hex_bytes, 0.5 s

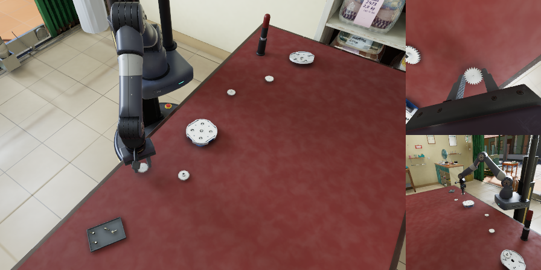R -222 929 589, 0 100 0, -90 0 -44, 41. Base. Camera 966, 0 78 62, 100 0 0

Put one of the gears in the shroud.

7A053C65881F7F97BFB71800800800
